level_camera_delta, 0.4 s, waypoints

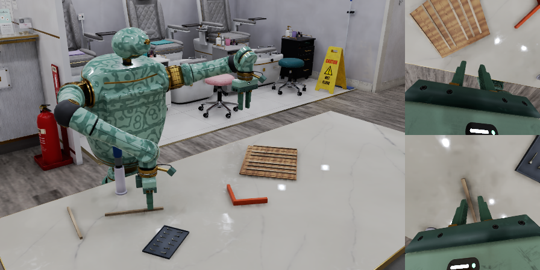R -195 779 1259, 0 100 0, 20 0 -98, 25. L 177 536 1649, 0 100 -1, -79 -1 -62, 30. Base. Camera 816, 0 38 93, 100 0 0

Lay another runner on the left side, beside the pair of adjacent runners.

R497521510500500500497 L500500500
